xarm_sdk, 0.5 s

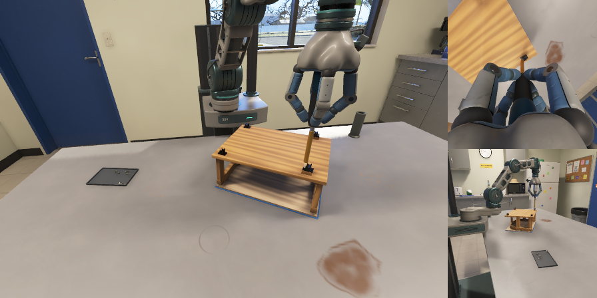R 644 118 283, 0 0 -100, 92 -39 0, 17, tips 0 -18 155, 18 0 155, 0 18 155, -18 0 155. Base. Camera 1024 -125 448, -86 10 -51, 14 99 -4
arm.set_servo_cartesian([644.0, 118.1, 283.1, 179.8, 0.0, 66.9])
arm.set_gripper_position(92)
arm.move_thumb(0.0, -18.0, 154.7)
arm.move_index(18.3, 0.0, 154.8)
arm.move_middle(0.0, 18.3, 155.1)
arm.move_ring(-18.4, 0.0, 155.0)
base.move(0.0, 0.0, 0.0)

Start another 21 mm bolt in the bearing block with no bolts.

arm.set_servo_cartesian([644.6, 117.2, 278.0, 179.9, 0.2, 66.8])
arm.set_gripper_position(13)
arm.move_thumb(1.0, 1.0, 143.7)
arm.move_index(-15.7, 0.0, 128.8)
arm.move_middle(4.0, -11.7, 135.1)
arm.move_ring(14.6, 0.0, 132.0)
base.move(0.1, 0.0, 0.0)
